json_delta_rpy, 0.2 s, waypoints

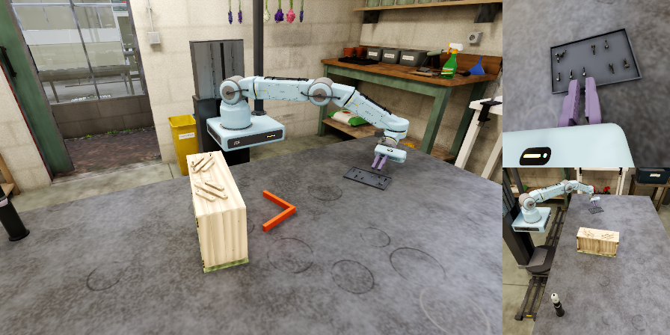R 644 337 31, 34 -76 -55, -91 -41 0, 10. Base. Camera 1268 -449 521, -81 35 -48, 41 91 -2

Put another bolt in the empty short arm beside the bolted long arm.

{"arm": {"position": {"x": 4.8, "y": -9.7, "z": -6.3}, "rotation": {"roll": 0.0, "pitch": 0.0, "yaw": -0.5}}}
